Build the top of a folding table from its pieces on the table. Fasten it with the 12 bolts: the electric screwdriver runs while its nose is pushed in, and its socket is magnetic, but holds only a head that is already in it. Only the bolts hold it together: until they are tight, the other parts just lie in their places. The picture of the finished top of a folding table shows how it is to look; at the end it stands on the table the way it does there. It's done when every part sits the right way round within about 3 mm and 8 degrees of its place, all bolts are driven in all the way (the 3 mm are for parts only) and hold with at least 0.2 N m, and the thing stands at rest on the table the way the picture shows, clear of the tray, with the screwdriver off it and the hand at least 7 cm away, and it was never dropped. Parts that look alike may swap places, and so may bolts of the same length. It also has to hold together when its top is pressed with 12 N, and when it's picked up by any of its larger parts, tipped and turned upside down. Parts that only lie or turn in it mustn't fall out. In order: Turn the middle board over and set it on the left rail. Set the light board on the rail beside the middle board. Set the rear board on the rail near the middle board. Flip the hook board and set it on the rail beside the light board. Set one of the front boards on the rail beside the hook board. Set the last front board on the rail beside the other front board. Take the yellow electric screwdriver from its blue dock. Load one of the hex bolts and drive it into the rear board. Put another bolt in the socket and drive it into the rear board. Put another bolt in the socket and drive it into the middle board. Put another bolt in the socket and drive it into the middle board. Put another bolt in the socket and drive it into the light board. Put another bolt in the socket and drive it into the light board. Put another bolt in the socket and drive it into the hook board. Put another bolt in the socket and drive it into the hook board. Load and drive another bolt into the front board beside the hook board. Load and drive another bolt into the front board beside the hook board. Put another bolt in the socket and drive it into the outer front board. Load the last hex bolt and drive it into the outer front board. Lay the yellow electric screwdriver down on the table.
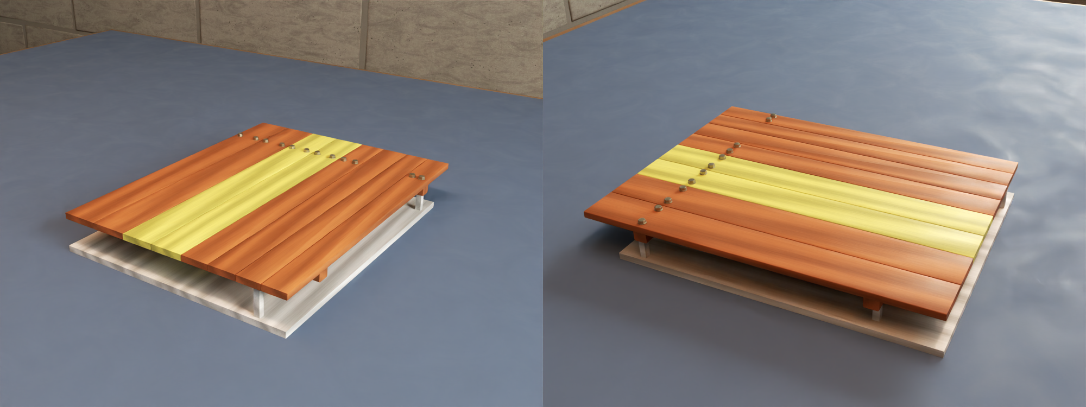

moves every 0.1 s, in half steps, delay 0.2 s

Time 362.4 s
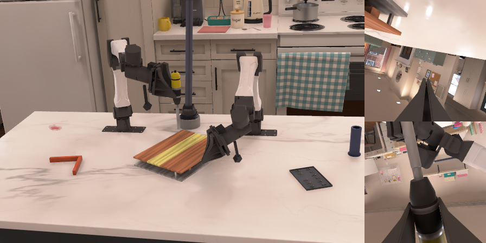C522 R486640654590519461540495591032 L503690634411535471536515408001

R489458486480504494500 L424436565499520533500
R494464491 L435442567502520528500
R497470495 L455456557503516522500
L478474539501510514500
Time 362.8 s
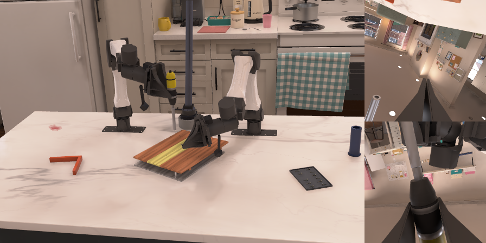C522 R483639651588518457545496589032 L487678645403513482521521404001

R500456498 L492488520499506506500
R500452498481500496500 L496492511
hold
R497452497
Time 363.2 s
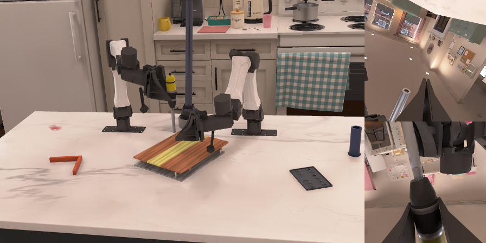C522 R483641651588519457545496589032 L483674651401505488513524404001

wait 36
L499496506502502502500
L496496511511502502500
L490498521521502504500
L494496520528502504500
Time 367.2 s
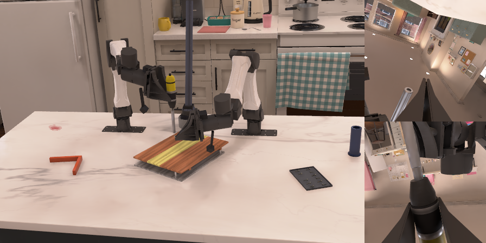C522 R483642650588519457545496589032 L483674651401505488513525404001

L497494517528502504500
L499490513517502503500
L496488511508502500500
R500452498483500496500 L501484504
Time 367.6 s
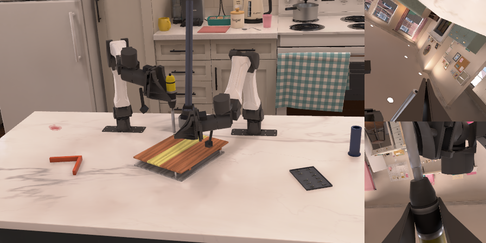C522 R483642650588519457545496589032 L482673654401505490511542410001

R500454498 L502482502498500500500
R500454498 L503484503
R500458498 L503488505
R500460500485500497500 L497490505
